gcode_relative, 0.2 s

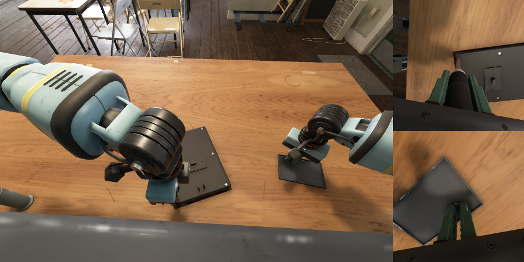R 465 -317 18, -1 0 -100, 61 80 -1, 8. L 304 69 153, 0 0 -100, 100 1 0, 31. Base. Head 3 54. Camera 181 4 556, 59 3 -81, 5 -100 0

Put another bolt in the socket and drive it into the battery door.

T1 G91 G1 X0.1 Y-0.1 Z-1.0 A0.0 B0.0 C0.0 S8.7
T2 G91 G1 X0.0 Y0.0 Z0.0 A0.0 B0.0 C0.0 S0.7
